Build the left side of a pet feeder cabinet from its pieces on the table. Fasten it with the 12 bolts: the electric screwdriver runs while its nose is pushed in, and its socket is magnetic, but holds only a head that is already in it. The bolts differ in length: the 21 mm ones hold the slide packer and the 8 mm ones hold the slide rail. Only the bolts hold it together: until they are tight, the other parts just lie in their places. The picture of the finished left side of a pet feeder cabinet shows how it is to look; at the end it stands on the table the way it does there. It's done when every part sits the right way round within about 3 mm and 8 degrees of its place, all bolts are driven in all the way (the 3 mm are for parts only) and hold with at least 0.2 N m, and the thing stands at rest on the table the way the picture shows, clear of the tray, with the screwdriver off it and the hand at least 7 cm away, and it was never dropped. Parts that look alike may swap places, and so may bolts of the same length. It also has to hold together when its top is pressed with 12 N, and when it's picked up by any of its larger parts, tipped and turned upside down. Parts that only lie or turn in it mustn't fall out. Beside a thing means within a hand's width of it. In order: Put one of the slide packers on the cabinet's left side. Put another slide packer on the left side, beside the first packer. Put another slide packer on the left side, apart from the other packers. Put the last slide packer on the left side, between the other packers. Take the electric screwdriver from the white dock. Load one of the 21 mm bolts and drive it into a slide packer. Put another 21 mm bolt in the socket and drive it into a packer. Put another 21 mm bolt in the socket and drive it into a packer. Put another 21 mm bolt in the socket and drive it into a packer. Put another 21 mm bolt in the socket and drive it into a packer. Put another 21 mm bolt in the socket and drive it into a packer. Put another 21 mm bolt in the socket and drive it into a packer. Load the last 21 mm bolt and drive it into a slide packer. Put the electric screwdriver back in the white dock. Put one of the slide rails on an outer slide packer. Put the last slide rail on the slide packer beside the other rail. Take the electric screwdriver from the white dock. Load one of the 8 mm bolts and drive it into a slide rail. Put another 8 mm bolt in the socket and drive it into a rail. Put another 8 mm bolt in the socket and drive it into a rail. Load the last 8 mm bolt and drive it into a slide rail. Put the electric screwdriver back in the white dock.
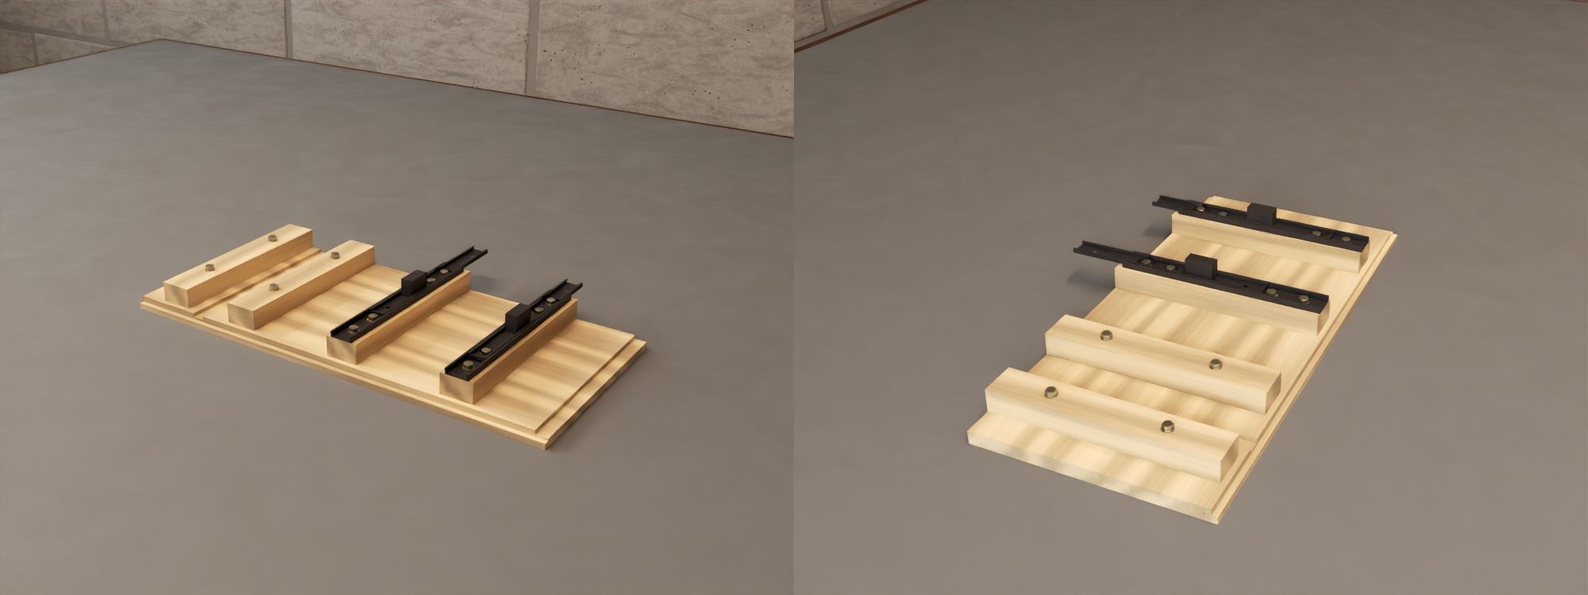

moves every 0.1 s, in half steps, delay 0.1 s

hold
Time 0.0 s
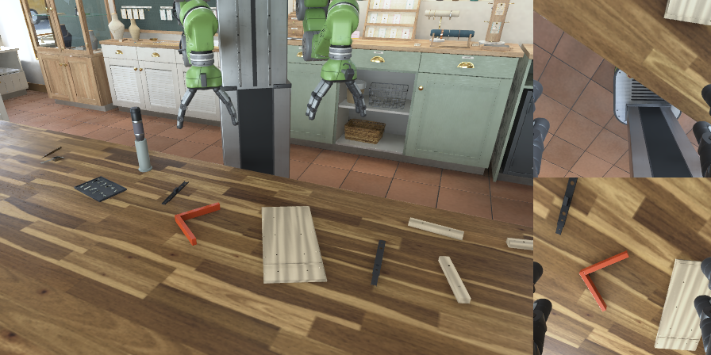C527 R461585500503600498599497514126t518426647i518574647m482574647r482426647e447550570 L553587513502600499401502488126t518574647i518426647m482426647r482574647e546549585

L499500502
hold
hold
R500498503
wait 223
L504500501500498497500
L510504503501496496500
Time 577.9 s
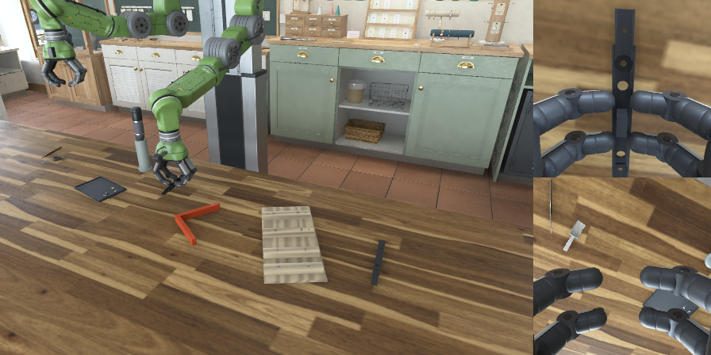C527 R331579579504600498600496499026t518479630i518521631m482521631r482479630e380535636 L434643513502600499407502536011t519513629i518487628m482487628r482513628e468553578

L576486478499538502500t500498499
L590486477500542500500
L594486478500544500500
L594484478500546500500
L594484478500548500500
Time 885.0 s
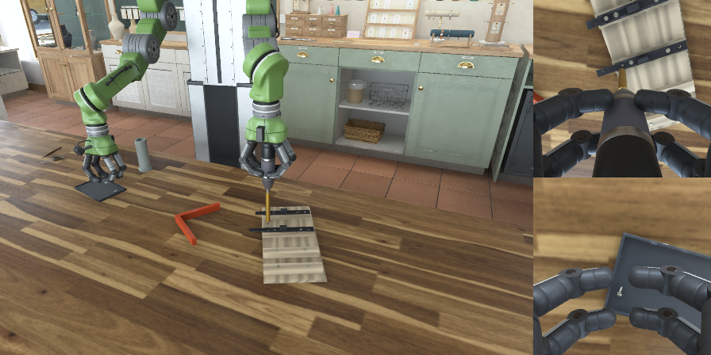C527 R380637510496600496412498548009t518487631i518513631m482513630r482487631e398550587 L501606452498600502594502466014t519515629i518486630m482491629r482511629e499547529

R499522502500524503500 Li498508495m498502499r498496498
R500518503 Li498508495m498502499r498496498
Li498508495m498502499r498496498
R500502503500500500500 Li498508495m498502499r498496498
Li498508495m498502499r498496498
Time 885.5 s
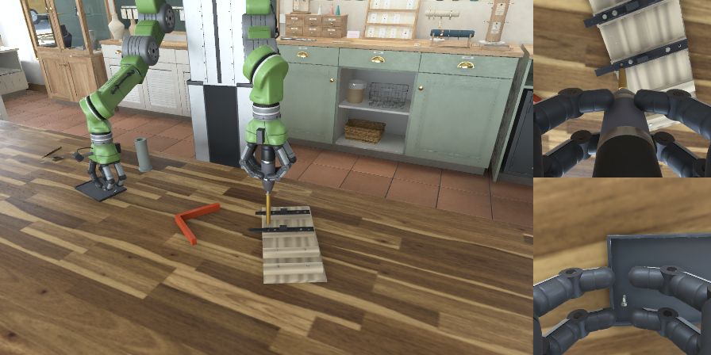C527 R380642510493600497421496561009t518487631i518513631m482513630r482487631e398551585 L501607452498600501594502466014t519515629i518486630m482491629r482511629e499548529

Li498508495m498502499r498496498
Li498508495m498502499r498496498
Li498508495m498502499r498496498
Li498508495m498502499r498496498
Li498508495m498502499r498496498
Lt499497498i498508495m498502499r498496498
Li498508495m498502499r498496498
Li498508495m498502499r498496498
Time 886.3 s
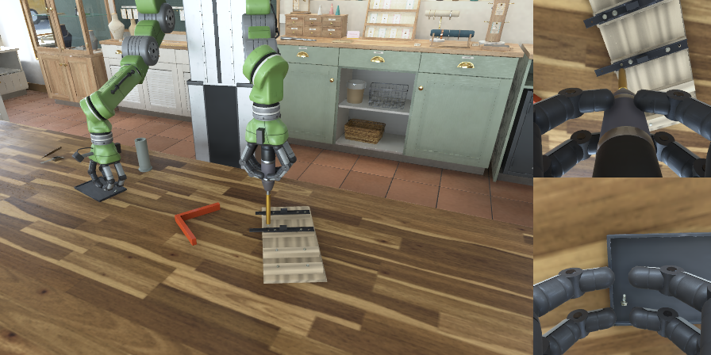C527 R380642510493600498421496561009t518487631i518513631m482513630r482487631e398551585 L501607452498600501594502466014t519516629i518486630m482491629r482511629e499547529

Lt500496498i498507495m498502499r498496498
Li498507495m498502499r498496498
Li498507495m498502499r498496498
Li498508495m498502499r498496498
Li498508495m498502499r498496498
Li498508495m498502499r498496498
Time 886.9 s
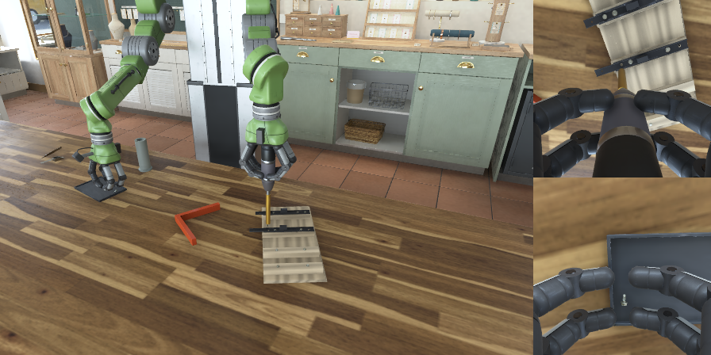C527 R380642510493600498421496561009t518487631i518513631m482513630r482487631e398551585 L501607452498600501594502466014t519516630i518486630m482491629r482511629e499547529

Li498508495m498502499r498496498
Li498508495m498502499r498496498
Li498508495m498502499r498496498
Li498508495m498502499r498496498
Li498508495m498502499r498496498
Li498508495m498502499r498496498
Li498508495m498502499r498496498
Li498508495m498502499r498496498
Li498508495m498502499r498496498
Li498508495m498502499r498496498
Li498508495m498502499r498496498
Li498508495m498502499r498496498
Li498508495m498502499r498496498
L499498504i498508495m498502499r498496498
L499502504i498508495m498502499r498496498
L499506504i498508495m498502499r498496498
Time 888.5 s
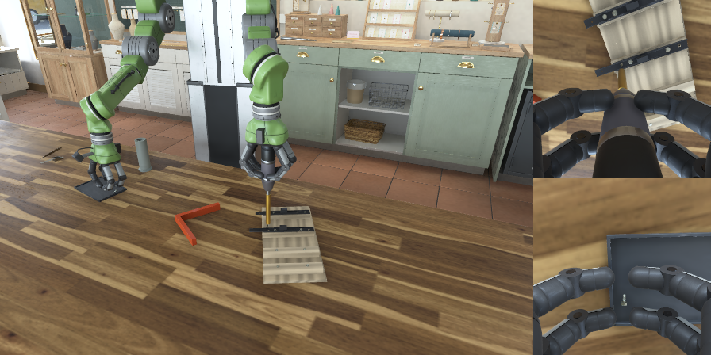C527 R380642510493600498421496561009t518487631i518513631m482513630r482487631e398551585 L501607452498600501594502466014t519516630i518486630m482491629r482511629e499548529

L501506506i498508495m498502499r498496498
L499506507i498508495m498502499r498496498
L499506507i498508495m498502499r498496498
L501506506i498508495m498502499r498496498
L501506506i498508495m498502499r498496498
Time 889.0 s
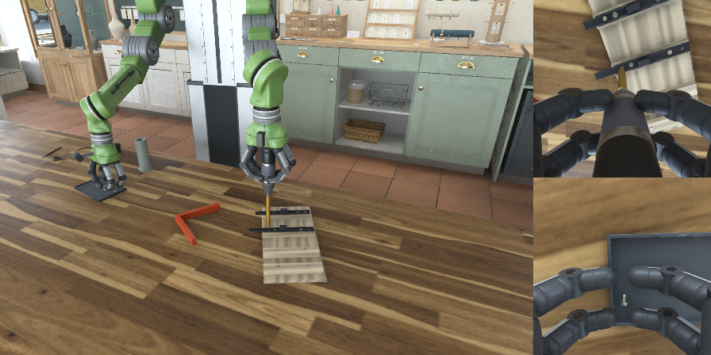C527 R380642510493600498421496561009t518487631i518513631m482513630r482487631e398551585 L501609453498600501594502466014t519516630i518486630m482491629r482511629e499549530

L499504504i498508495m498502499r498496498
L500502503i498508495m498502499r498496498
L499500502i498508495m498502499r498496498
L500500503i498508495m498502499r498496498
L500500503i498508495m498502499r498496498
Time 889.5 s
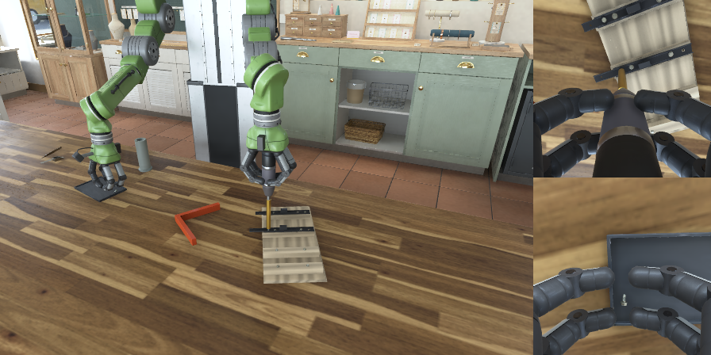C527 R380642510493600498421496561009t518487631i518513631m482513630r482487631e398551585 L501611453498600501594502466014t519516630i518486630m482491629r482511629e499550530

L500502503i498508495m498502499r498496498
L499502502i498508495m498502499r498496498
L499502502i498508495m498502499r498496498
L499504502i498508495m498502499r498496498
L499506504i498508495m498502499r498496498
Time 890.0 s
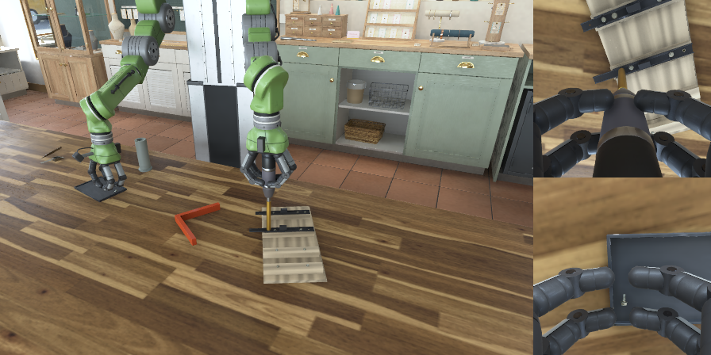C527 R380642510493600498421496561009t518487631i518513631m482513630r482487631e398551585 L502612453498600501594502466014t519516629i518486630m482491629r482511629e499550530

L499508504i498508495m498502499r498496498
L500496500i498508495m498502499r498496498
Li498508495m498502499r498496498
L500498503i498508495m498502499r498496498
Li498508495m498502499r498496498
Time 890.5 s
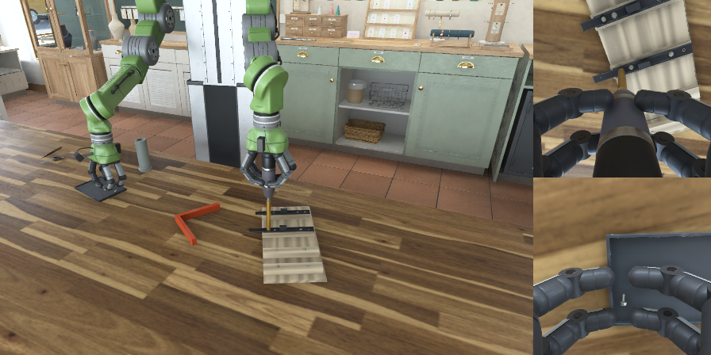C527 R380642510493600498421496561009t518487631i518513631m482513630r482487631e398551585 L502612453499600501594502466014t519516629i518486630m482491629r482511629e499550530

Li498508495m498502499r498496497
Li498508495m498502499r498496498
Lt500495498i498509495m498503499r498494497
L500504503t500494497i498510494m498504498r498493496
L500510503i498511494m498505498r498493496
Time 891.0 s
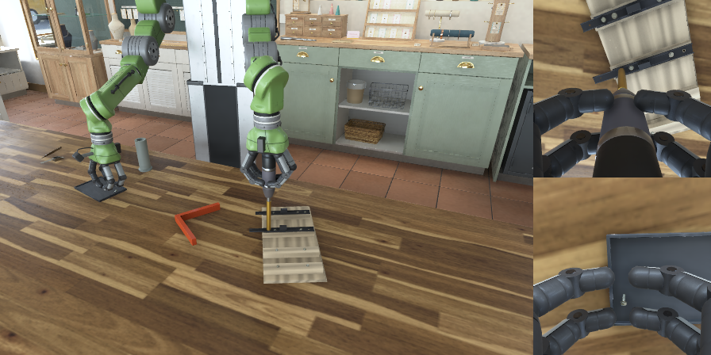C527 R380642510493600498421496561009t518487631i518513631m482513630r482487631e398551585 L502612453498600501594502466014t519516629i518486630m482491629r482511629e499550530

L499514504i498511494m498505498r498493496
L499514504i498511494m498505498r498493496
L499512504499500502500i498511494m498505498r498493496
Li498511494m498504498r498493496
Li498511494m498504498r498493496
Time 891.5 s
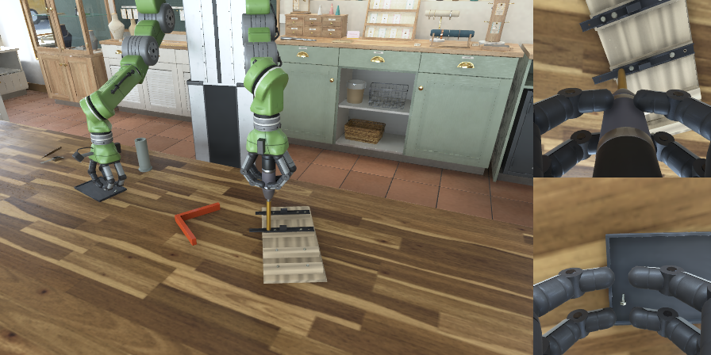C527 R380642510493600497421496561009t518487631i518513631m482513630r482487631e398551585 L502613453498600500594502466014t519515629i518486630m482491629r482511629e499550530

L500512503i498511494m498504498r498493496
L499512504500500503500i498511494m498504498r498493496
L499512504i498511494m498505498r498493496
Li498511494m498505498r498493496
Li498511494m498504498r498493496
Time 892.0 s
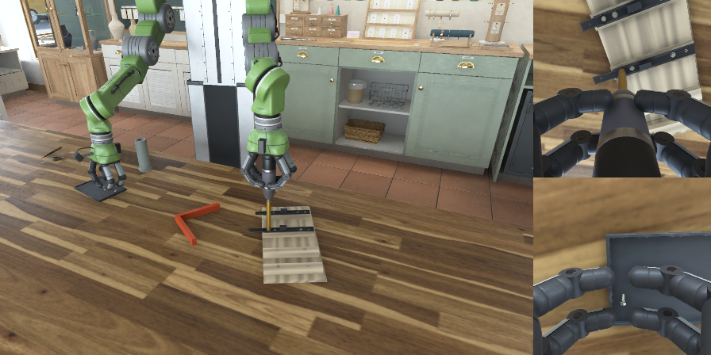C527 R380642510493600497421496561009t518487631i518513631m482513630r482487631e398551585 L502613453497600500594502466014t519515629i518486630m482491628r482511629e499551531

Li498511494m498504498r498493496
Li498511494m498504498r498493496
Li498511494m498504498r498493496
L499512504i498511494m498505498r498493496
Li498511494m498505498r498493496
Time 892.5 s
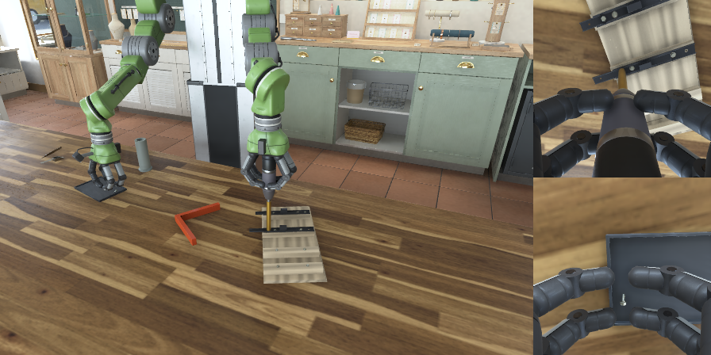C527 R380642510493600497421496561009t518487631i518513631m482513630r482487631e398551585 L502613453497600500594502466014t519515629i518486630m482491628r482511629e499551531

Li498511494m498505498r498493496
Li498511494m498504498r498493496
Li498511494m498504498r498493496
Li498511494m498504498r498493496e500486503
Re500500500 Li498511494m498504498r498493496
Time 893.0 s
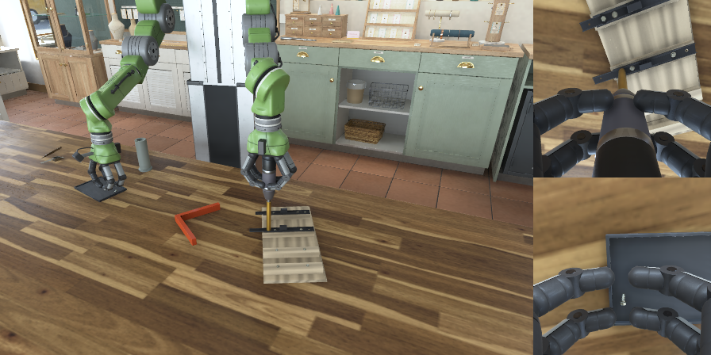C527 R380642510493600497421496561009t518487631i518513631m482513630r482487631e398551585 L502614453497600500594502466014t519515629i518486630m482491628r482511629e499550531

R499500502500502500500 L499512504i498511494m498504498r498493496
R498512509504510495500 Li498511494m498504498r498493496
R494516511507516495500 L499512504i500511495m500506497
R494522511507514495500
R496518505
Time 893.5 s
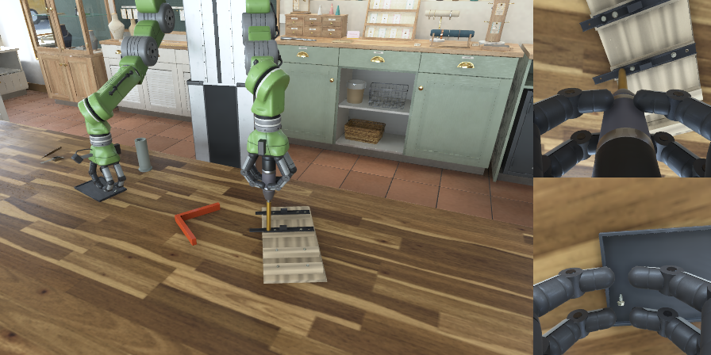C527 R379644512496600501425496566009t518487631i518513631m482513630r482487631e397552583 L502614453497600500594502466014t519515629i518486630m482491628r482511629e499549531

R500514503 L499512504
R499510502
R496506505 L499512504
R494504508 Lm500505497r500492496
R493502509
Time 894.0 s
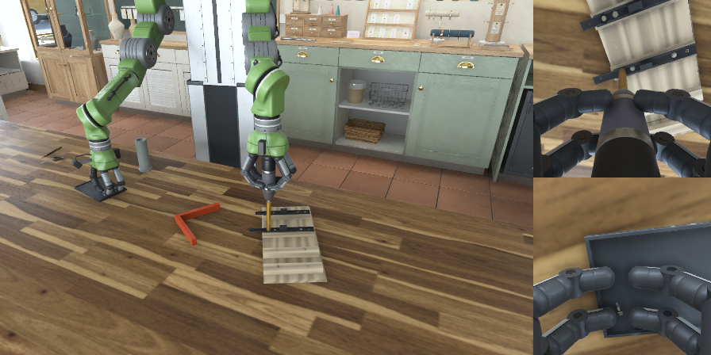C527 R378647513497600502426496568009t518487631i518513631m482513630r482487631e396552583 L501614453497600500594503467013t519515629i518486630m482491628r482511629e499549531

R493502509 Lt499495498
R493494505
R498488503500496500500
R501486498500482500500 Lr500493496
R505488497500464500500
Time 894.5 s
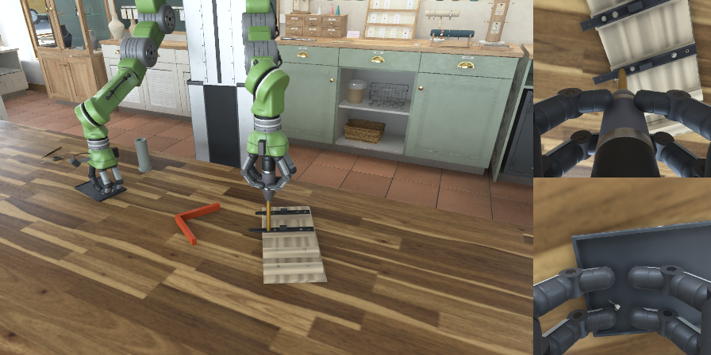C527 R376646514497600501425497566009t518487631i518513631m482513630r482487631e396552584 L501614453497600500594502466014t519515629i518486630m482491628r482510629e499549531

R508490493498452499500
R511492493498446499500
R511494493497444500500 Li500511494
R509492492497444500500
R508494493497446500500
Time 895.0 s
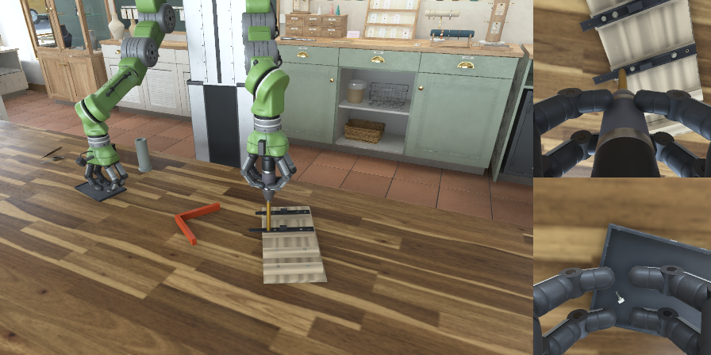C527 R379644513497600498404497527009t518487631i518513631m482513630r482487631e397553585 L501614453497600500594502466014t519515629i518486630m482491628r482510629e499549531

R508492493496446499500
R509492495497446500500
R508492493497446500500
R508494493497450500500
R507496495497460500500
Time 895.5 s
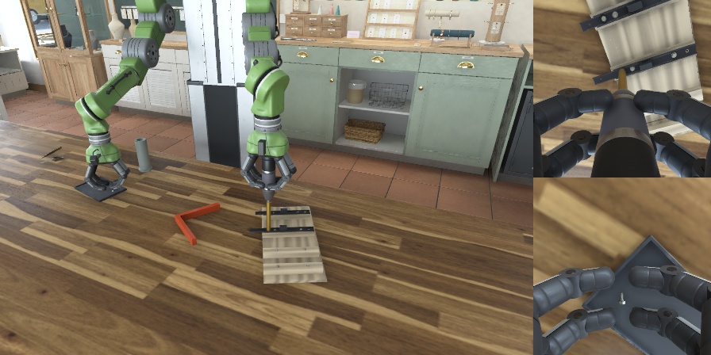C527 R381642511498600495402497479009t518487631i518513631m482513630r482487631e397553586 L501614453497600500594502466014t519515629i518486630m482491628r482510629e499549531

R504498498497476500500
hold
hold
hold
hold
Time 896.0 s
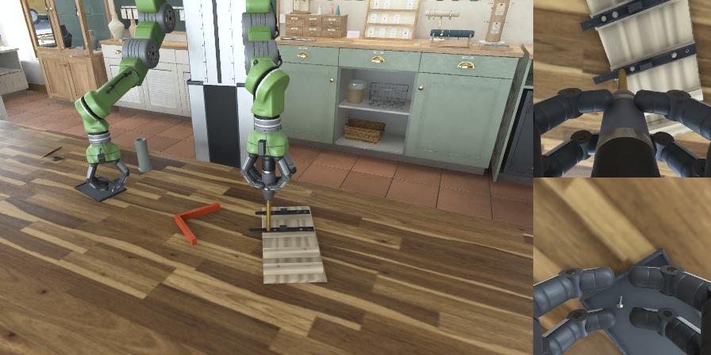C527 R382642511499600493407497465009t518487631i518513631m482513630r482487631e397553586 L501614453497600500594502466014t519515629i518486630m482491628r482510629e499549531

hold
hold
hold
hold
hold
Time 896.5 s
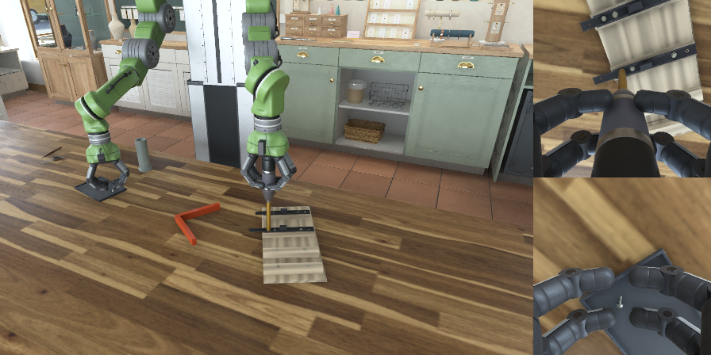C527 R382642511499600493406497465009t518487631i518513631m482513630r482487631e397553586 L501614453497600500594502466014t519515629i518486630m482491628r482510629e499549531

hold
hold
hold
hold
hold
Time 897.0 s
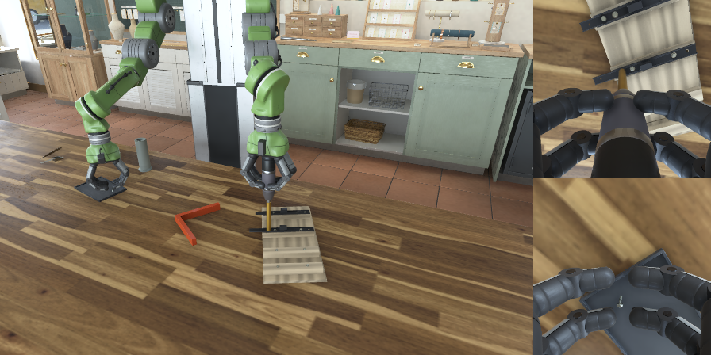C527 R382642511499600493406497465009t518487631i518513631m482513630r482487631e397553586 L501614453497600500594502466014t519515629i518486630m482491628r482510629e499549531

hold
hold
hold
hold
hold
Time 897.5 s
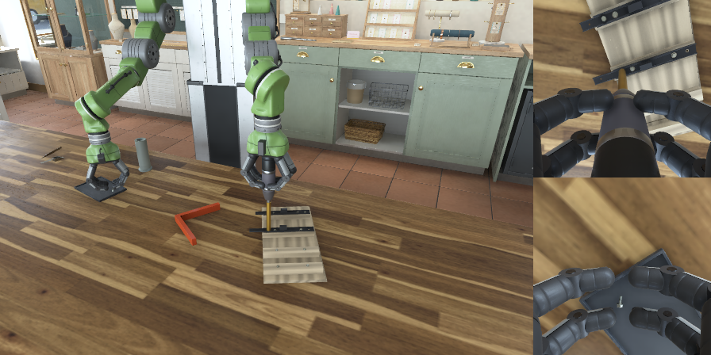C527 R382642511499600493406497465009t518487631i518513631m482513630r482487631e397553586 L501614453497600500594502466014t519515629i518486630m482491628r482510629e499549531

hold
hold
R500500500
R500504500498506496500
R499510502495514491500
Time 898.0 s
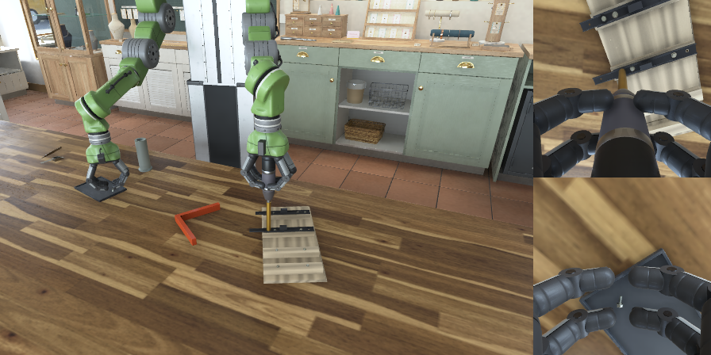C527 R382642511499600493406497465009t518487631i518513631m482513630r482487631e397553586 L501614453497600500594502466014t519515629i518486630m482491628r482510629e499549531

R499516502492520484500 Lm500505498
R499520502492522481500
R499520502496516486500
R499518502
R500514500
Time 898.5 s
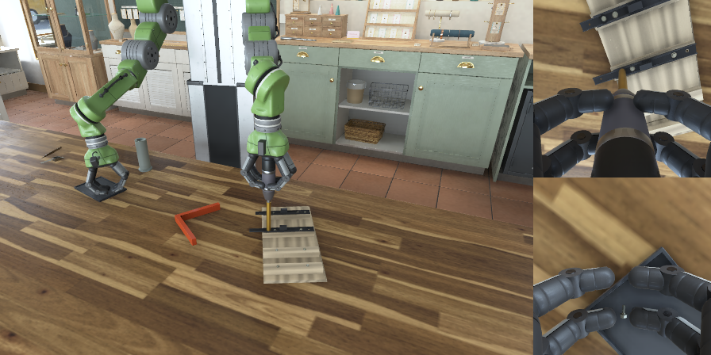C527 R381646510510599487402507480009t518487631i518513631m482513630r482487631e396555586 L501614453497600500594502466014t519515629i518486630m482491628r482510629e499549531

R502510501
hold
Rm500501502
Rt500502500i500498500m500500502r500502500
Rt500502499i500498499m500500501r500502499
